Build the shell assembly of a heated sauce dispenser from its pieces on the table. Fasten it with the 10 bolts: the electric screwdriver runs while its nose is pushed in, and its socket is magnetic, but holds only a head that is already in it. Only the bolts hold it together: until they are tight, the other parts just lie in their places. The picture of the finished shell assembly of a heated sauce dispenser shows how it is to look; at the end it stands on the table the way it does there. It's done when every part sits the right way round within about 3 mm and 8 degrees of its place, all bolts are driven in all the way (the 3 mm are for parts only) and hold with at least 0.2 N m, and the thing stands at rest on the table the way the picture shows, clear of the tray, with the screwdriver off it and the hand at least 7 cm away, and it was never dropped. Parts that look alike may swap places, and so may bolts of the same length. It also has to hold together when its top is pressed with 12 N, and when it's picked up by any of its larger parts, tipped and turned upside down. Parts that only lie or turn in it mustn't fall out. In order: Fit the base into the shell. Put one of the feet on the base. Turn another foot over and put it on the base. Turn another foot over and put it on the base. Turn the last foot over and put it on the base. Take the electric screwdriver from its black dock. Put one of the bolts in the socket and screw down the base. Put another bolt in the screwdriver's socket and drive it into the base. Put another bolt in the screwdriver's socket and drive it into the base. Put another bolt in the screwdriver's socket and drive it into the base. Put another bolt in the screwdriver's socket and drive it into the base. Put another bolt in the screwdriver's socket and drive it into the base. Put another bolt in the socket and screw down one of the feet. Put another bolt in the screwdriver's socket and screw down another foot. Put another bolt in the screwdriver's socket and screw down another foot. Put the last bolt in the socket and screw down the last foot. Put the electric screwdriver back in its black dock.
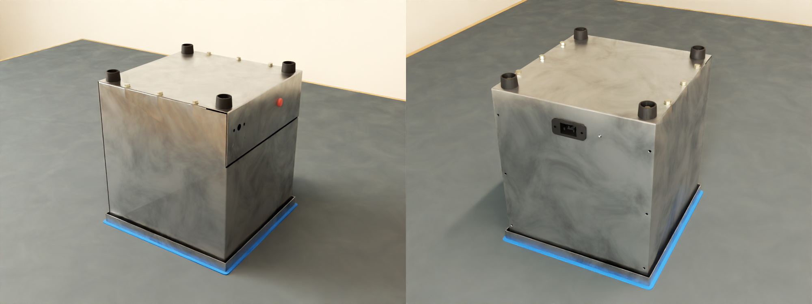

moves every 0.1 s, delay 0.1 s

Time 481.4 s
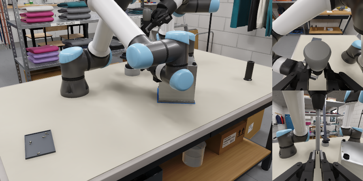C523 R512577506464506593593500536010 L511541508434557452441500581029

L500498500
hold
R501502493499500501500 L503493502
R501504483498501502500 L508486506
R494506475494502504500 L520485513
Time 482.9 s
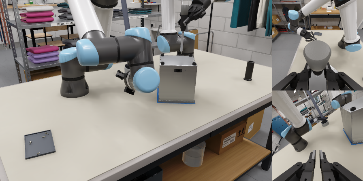C523 R491588481479534592589546503010 L556539536434556451441500581029

R483508486489509511500 L534506524
R482507485489510511500 L525509517
R483506486489510510500 L515511508
R485505487489511510500 L507509503
R486506487490511511500 L502505501
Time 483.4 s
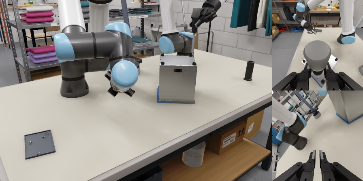C523 R482592473487549586576561477010 L570543545434557451441500581029

R487506487490511511500 L501501500
R487506488490512510500
R486505488490512510500
R486505488491512510500
R487505488491512510500
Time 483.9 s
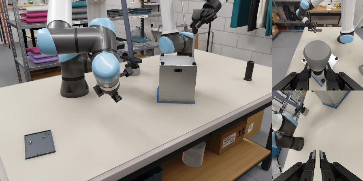C523 R474596467495561579555568451010 L570544545434557452441500581029

R487505489491513510500
R487505489492513509500
R486504489492513509500
R486505489492514509500
R487505489492514509500
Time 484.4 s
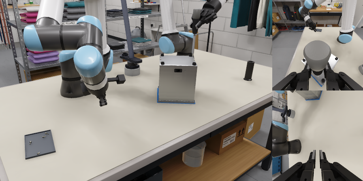C523 R467599460501572570527567431010 L570544545434557452441500581029

R487506489492514509500
R487506489492514509500
R487505489493514509500
R487505488493514508500
R487505488493515508500
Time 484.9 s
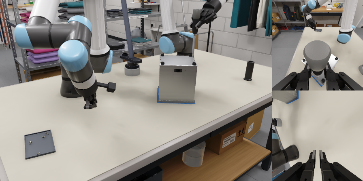C523 R460602454505581559496559419010 L570544545434557452441500581029

R487505487493516508500
R487505488493515508500
R486505489493515508500
R486504489493515507500
R485505488493516507500
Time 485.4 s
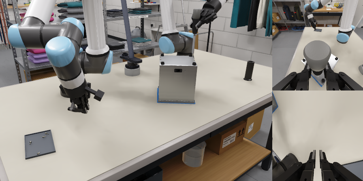C523 R452605448508588546464546419010 L570544545434557452441500581029

R486505488493516507500
R486505488494516507500
R486505488493516506500
R486506487493516506500
R485506487494516506500
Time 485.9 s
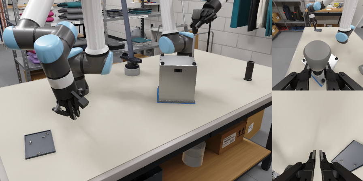C523 R444608441508594533435530430010 L570544545434557452441500581029

R485507487494516505500
R484507487493516505500
R484507488494516505500
R482506487494516505500
R480506487494517505500
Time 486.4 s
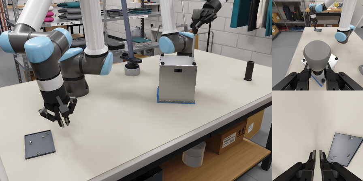C523 R436611434507598520415516451010 L570544545434557452441500581029

R480506485493517505500
R481507484493517505500
R480508484494516504500
R477510482494516504500
R477512483494514503500
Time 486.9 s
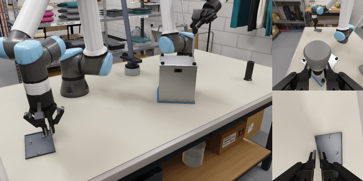C523 R424615426503600508402505479010 L570544545434557452441500581029

R480514484495512503500
R487515489496508502500
R494516494
R498512498
R500506500
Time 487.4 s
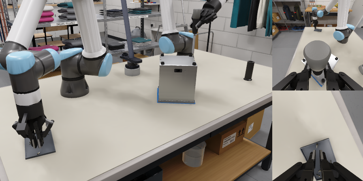C523 R417623420500600501400500494010 L570544545434557452441500581029

hold
R500500500
hold
hold
hold
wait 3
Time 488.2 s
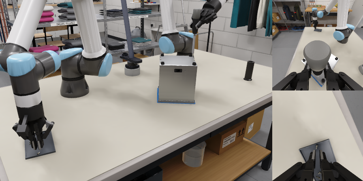C523 R417624420500600501400500494010 L570544545434557452441500581029

hold
hold
hold
hold
hold
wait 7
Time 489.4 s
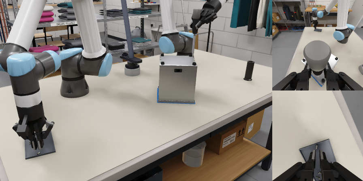C523 R417624420500600501400500494010 L570544545434557452441500581029

hold
hold
hold
hold
hold
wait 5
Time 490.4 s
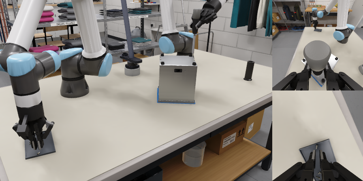C523 R417624420500600501400500494010 L570544545434557452441500581029

hold
hold
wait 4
R500501500500500500503
R500503500500500500503 L500501500
R501505500500500500493 L501503500
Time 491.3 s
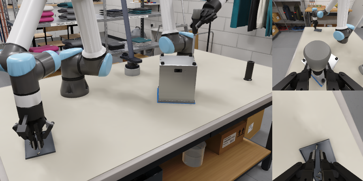C523 R417624420500600501400500494014 L570544545434557452441500581029

R501505500 L501504500
R500505500 L501503500
R500504499 L501502500
R500503499 L501501500
L500501500
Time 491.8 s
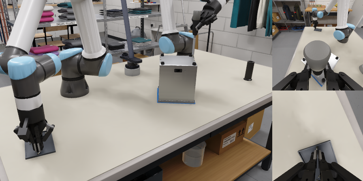C523 R417626420500600501400500494004 L571546545434557452441500581029

L500501500
R500500499
L501500501
R500501500 L501501501
hold
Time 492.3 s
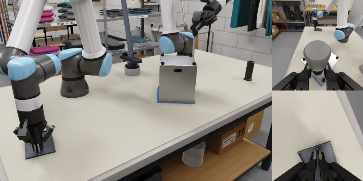C523 R417627420500600501400500494004 L571547545434557452441500581029

L500501500
R500501500 L500502500
hold
hold
hold
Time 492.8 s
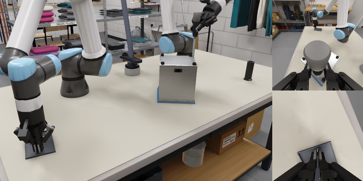C523 R417627420500600501400500494004 L571548545434557452441500581029

hold
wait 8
R500500499
R500500498
hold
hold
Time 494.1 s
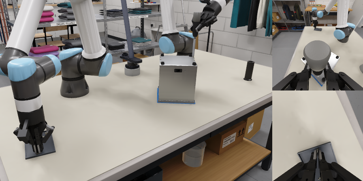C523 R417627419500600501400500494004 L571548545434557452441500581029

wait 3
R500500500500500500495
L500500500
L501502499
L501503498
L502503498
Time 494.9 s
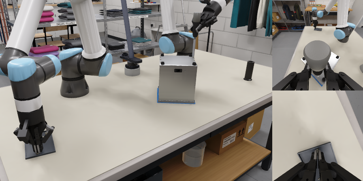C523 R417627419500600501400500494002 L571548545434557452441500581029

L500501500
L498500503
L499499504
L502500502
L502500499
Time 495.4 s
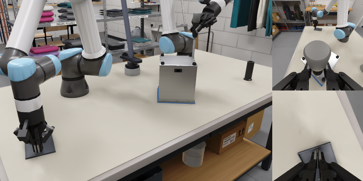C523 R417627419500600501400500494002 L571549546434557451441501581029

L498500497
R500498500
R500496501 L500501501
R501488501 L501502502
R503480501 L501503501
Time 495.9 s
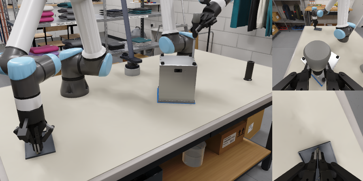C523 R417626419500600501400500494002 L571549545434557451441500581029

R509476506503495499500 L500504500
R516477513505488498500 L500504500
R521481517506484497500 L500504500
R523486518507482496500
R521490517508482496500
